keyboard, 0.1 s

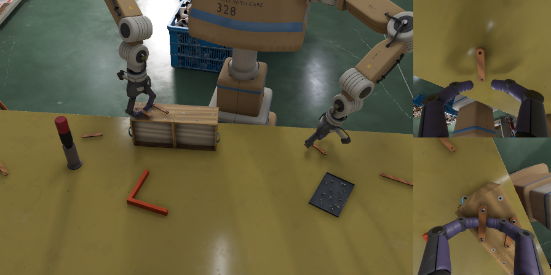R -201 897 1027, 2 100 -1, 63 0 78, 8, tips 0 -13 130, 0 12 130. L 388 1001 1006, -19 95 24, -78 0 -62, 29, tips 0 23 130, 0 -23 131. Base. Camera 1781, 1 70 71, 100 -1 0

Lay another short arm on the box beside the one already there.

R> z2 thumb 0 -2 0 index 0 2 0 L> x1
